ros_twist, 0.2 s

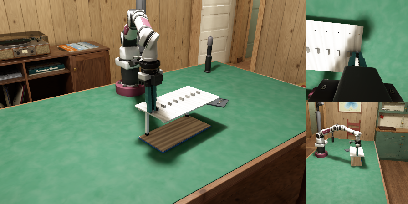R 510 -214 151, 2 2 -100, 13 -99 -2, 9. Camera 1231 -710 570, -75 52 -41, 57 82 0

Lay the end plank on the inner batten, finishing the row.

twist: {linear: {x: 0.000, y: 0.000, z: 0.000}, angular: {x: 0.00, y: 0.00, z: 0.00}}
gripper: {position: 0.020}
